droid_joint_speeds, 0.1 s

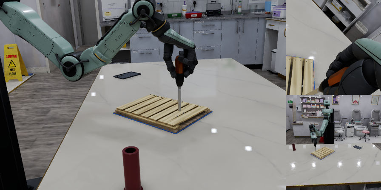R joints 8 44 88 21 -100 -28, 765 -11 195, 1 -1 -100, 87 49 0, 20, tips 19 36 148, 30 73 149, 8 76 150, -14 52 67. Torso joints 533. Base. Camera 870 -999 445, -23 92 -32, 97 22 -5

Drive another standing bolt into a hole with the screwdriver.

[0.00, 0.00, 0.00, 0.00, 0.00, 0.00, 0.96, 0.000, 0.000, 0.000, 0.000, 0.000, 0.000, 0.000, 0.000, 0.000, 0.000, 0.000, 0.000, 0.000, 0.000, 0.000, 0.00]
